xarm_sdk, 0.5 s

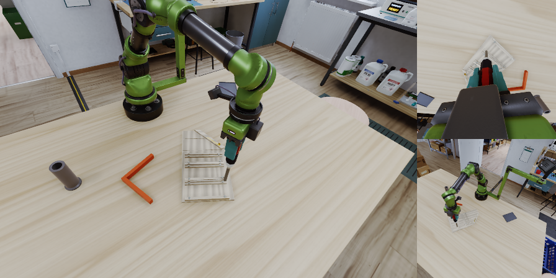R 507 61 196, 0 0 -100, 34 -94 0, 28. Camera 703 -203 584, -50 44 -74, 59 80 8
arm.set_servo_cartesian([506.8, 61.4, 196.1, -179.9, -0.1, 19.9])
arm.set_gripper_position(257)

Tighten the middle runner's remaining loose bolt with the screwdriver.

arm.set_servo_cartesian([502.8, 60.1, 191.5, -180.0, 0.0, 19.8])
arm.set_gripper_position(0)
